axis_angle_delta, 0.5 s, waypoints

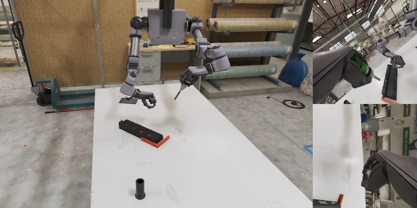R 513 -116 153, 49 53 -69, -64 76 13, 0, tips 15 40 108, 21 51 110, 5 44 66, -12 41 59, -27 39 54. L 651 54 384, -7 -47 -88, 7 88 -47, 29, tips 15 -24 124, 22 -68 125, 5 -68 126, -12 -43 56, -28 -40 51. Base. Camera 1800 -199 831, -89 7 -45, 7 100 2

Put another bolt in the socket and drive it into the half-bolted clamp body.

right position: 8.3 5.8 4.3; rotation: 0.92 -0.39 -0.04 8.6; gripper: 0.1; thumb: 0.1 0.5 -0.1; index: 0.0 -0.5 -0.3; middle: 0.0 0.0 0.0; ring: 0.0 0.0 0.0; little: 0.0 0.0 0.0
left position: 0.0 0.0 0.1; gripper: 1.4; thumb: 0.4 -3.4 -1.3; index: 0.0 1.6 -0.5; middle: -0.1 1.6 -0.7; ring: 0.0 0.0 0.0; little: 0.0 0.0 0.0
base: 0.0 0.0 0.0
